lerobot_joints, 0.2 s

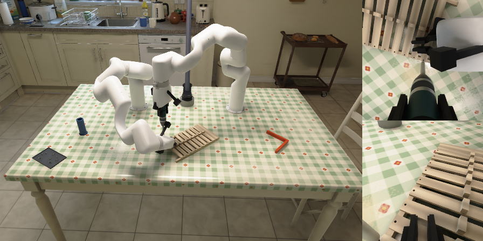R joints -16 64 44 81 4 90 -131, 469 -80 45, -77 39 -50, 45 89 0, 11. L joints 40 25 11 87 -5 69 110, 444 -119 217, 0 0 -100, 84 -54 -1, 34. Camera 1507 12 891, -82 -3 -57, -4 100 1
{"right_j1.pos": -16.3, "right_j2.pos": 63.6, "right_j3.pos": 44.2, "right_j4.pos": 81.4, "right_j5.pos": 3.9, "right_j6.pos": 89.5, "right_j7.pos": -130.8, "right_grip.pos": 12, "left_j1.pos": 40.4, "left_j2.pos": 24.5, "left_j3.pos": 11.4, "left_j4.pos": 86.8, "left_j5.pos": -4.6, "left_j6.pos": 69.4, "left_j7.pos": 109.5, "left_grip.pos": 39}

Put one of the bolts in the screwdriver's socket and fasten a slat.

{"right_j1.pos": -16.4, "right_j2.pos": 63.7, "right_j3.pos": 44.0, "right_j4.pos": 81.7, "right_j5.pos": 3.8, "right_j6.pos": 89.1, "right_j7.pos": -130.9, "right_grip.pos": 12, "left_j1.pos": 40.1, "left_j2.pos": 24.5, "left_j3.pos": 11.3, "left_j4.pos": 87.2, "left_j5.pos": -4.6, "left_j6.pos": 69.0, "left_j7.pos": 109.3, "left_grip.pos": 0}
